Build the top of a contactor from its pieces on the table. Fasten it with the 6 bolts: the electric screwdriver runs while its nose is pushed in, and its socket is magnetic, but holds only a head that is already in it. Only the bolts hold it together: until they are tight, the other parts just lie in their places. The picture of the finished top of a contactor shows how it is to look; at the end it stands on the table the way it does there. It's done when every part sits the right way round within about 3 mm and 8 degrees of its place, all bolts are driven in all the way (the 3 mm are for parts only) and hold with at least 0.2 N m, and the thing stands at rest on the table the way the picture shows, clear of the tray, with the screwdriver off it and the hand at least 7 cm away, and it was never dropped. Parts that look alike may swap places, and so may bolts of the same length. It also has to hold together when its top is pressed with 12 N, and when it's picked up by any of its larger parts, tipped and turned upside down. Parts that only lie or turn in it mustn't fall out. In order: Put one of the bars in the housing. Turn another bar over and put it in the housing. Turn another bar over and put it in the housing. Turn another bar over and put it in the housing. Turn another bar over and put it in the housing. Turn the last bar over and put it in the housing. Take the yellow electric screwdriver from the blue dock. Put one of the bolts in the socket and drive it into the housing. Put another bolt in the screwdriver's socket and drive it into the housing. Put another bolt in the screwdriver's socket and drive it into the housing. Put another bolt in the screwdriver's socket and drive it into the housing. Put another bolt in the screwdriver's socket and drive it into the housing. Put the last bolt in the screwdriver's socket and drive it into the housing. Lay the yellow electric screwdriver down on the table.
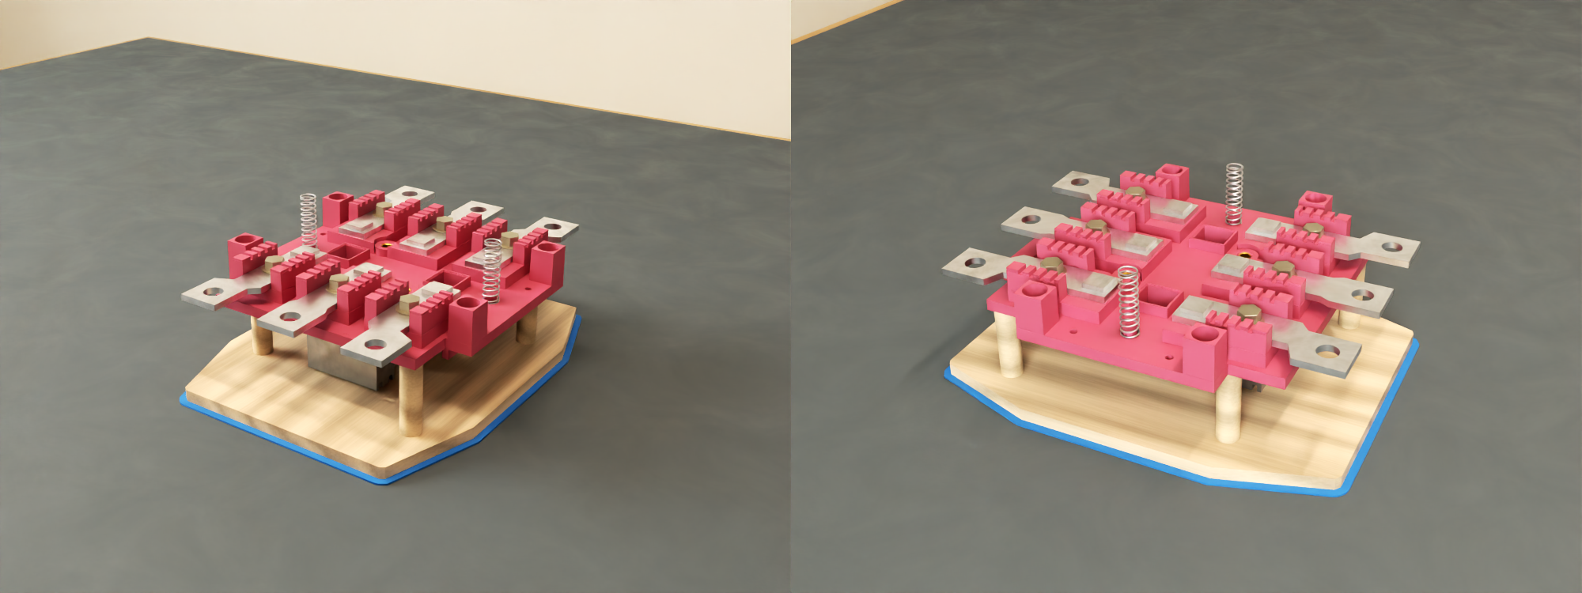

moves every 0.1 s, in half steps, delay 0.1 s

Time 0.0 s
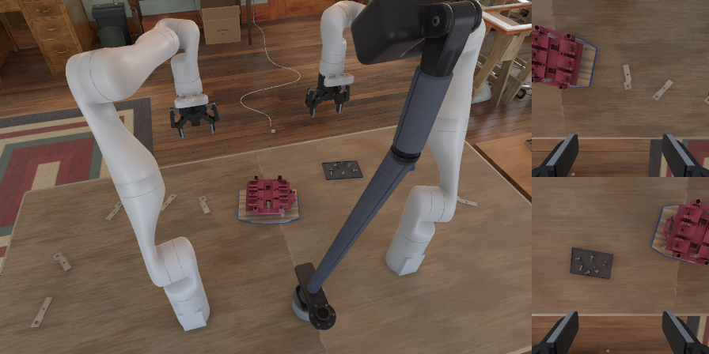C546 R552679498500600500403500475085e616591452 L447678469500600500403500475085e429585394

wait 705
R502502498500502500460 L498500498500498500460
R513506495500506500460 L492504490500494500460
R531510490500514500460 L480510478500486500460
R554520485500526500500 L461520459500472500468
R574530478500536500468 L447526442500460500500
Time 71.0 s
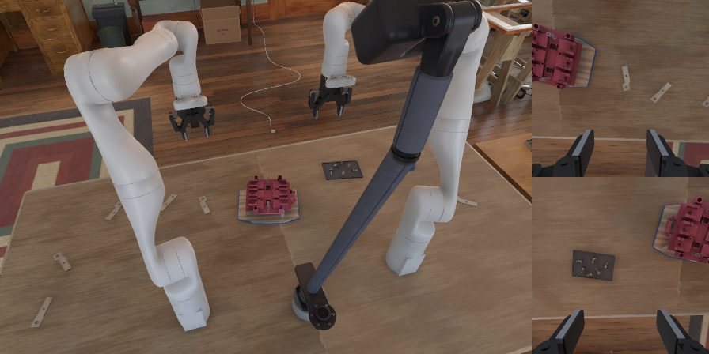C546 R554680497500600500402500478077e617589449 L446678467500600500404500473058e429584392

R591536474500544500500 L437530428500452500500
R595536473500548500500 L432530423500448500500
R599536474500548500500 L428530422500448500500
R600538472500548500500 L426532423500448498500
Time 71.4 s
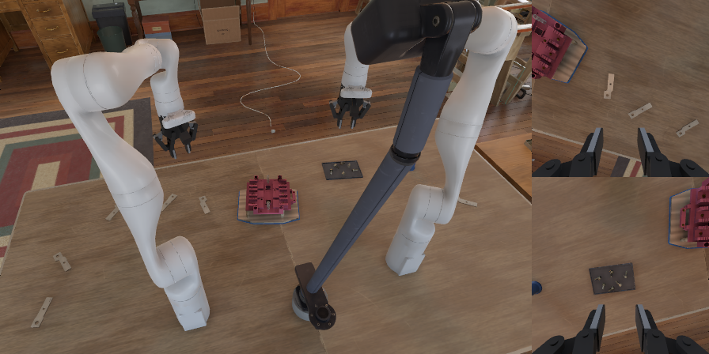C546 R572687492501600500401501510034e624584437 L433685453500600500419500441038e431580379

R600536470500548500500 L426532423500446500500
R603534468500548500500 L428534424500446500500
R603534468500548500500 L430534424500448500500
R602536470500548498500 L428536424500448500500
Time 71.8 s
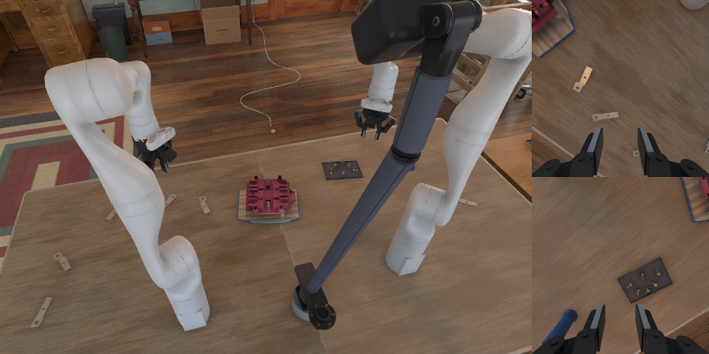C546 R594695486501600500410501544034e626580423 L418692437500600500447500415038e435578369

R600536470500548498500 L428534424500448500500
R600536470500548498500 L428534424500448502500
R598538471500548500500 L428534422500448502500
R597540473500548498500 L431534420500448500500
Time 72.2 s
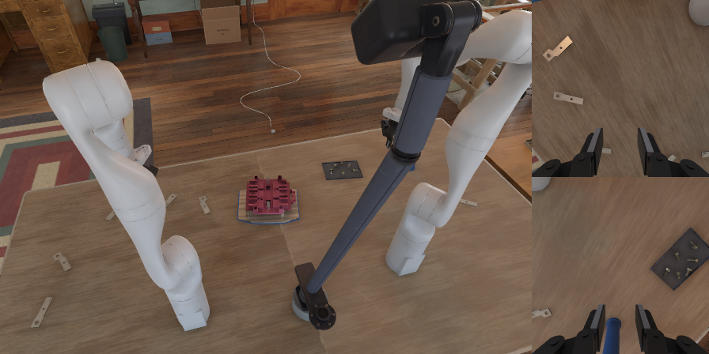C546 R615703480501600499431501572034e627579416 L403699421500600500483500402038e437577364

R600538472500548498500 L432532423500446500500
R602536470500548498500 L432532425500446500500
R602534470500548498500 L430532422500448502500
R600534470500548498500 L429534418500448502500
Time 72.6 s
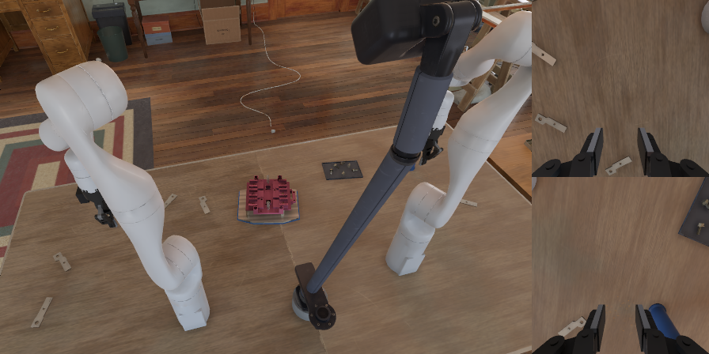C546 R636711474501600499460502592034e631580415 L389706405501600500522500402038e434577364

R602534472500548498500 L431534420500448502500
R602536472502548498500 L430534422500448500500
R600538472503548496500 L428534424500448500500
R596538471501548496500 L426534423500446502500
